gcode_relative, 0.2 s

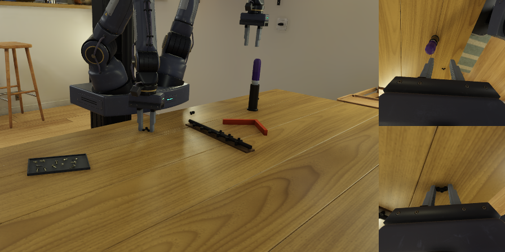R 354 -214 12, 0 1 -100, -85 -53 0, 29. L 372 340 282, -1 -1 -100, -98 -18 1, 38. Base. Camera 1264 -976 397, -65 70 -30, 72 69 5

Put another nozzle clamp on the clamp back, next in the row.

T1 G91 G1 X0.4 Y0.2 Z0.2 A0.0 B0.0 C0.0 S25.3
